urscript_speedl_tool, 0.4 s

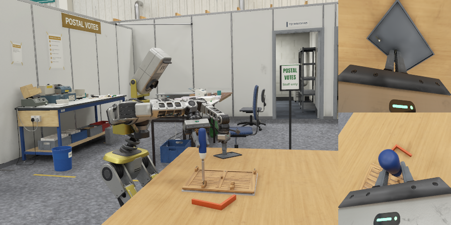R 131 317 1502, 19 69 -70, -96 0 -26, 33. L 322 514 2153, 0 100 0, -44 0 -90, 6. Base. Camera 529, 0 12 99, 100 4 0

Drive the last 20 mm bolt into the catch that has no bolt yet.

speedl(in_tool([-0.002, 0.000, 0.002, 0.00, 0.00, 0.00]), a=5) # right
rq_move(200) # right
speedl(in_tool([0.001, -0.001, 0.000, -0.01, -0.01, 0.02]), a=5) # left
rq_move(249) # left
set_base([0.000, 0.000, 0.000])
